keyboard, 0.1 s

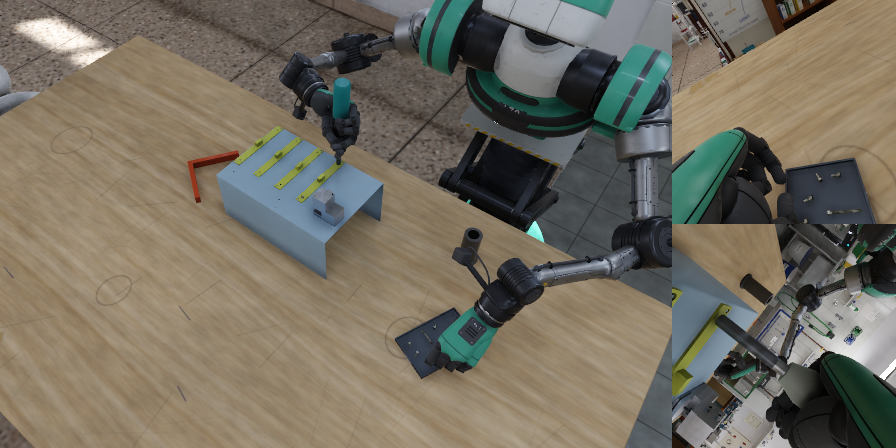R 1 776 804, -4 11 -99, 99 16 -2, 0, tips 16 50 120, 24 46 124, 5 37 119, -10 39 73, -22 38 71. L 191 967 457, -17 97 15, 67 0 74, 2, tips 17 -35 106, 18 -60 108, 6 -44 74, -10 -40 66, -21 -39 60. Base. Camera 1013, -1 78 62, 100 1 0

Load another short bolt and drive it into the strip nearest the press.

L> x1
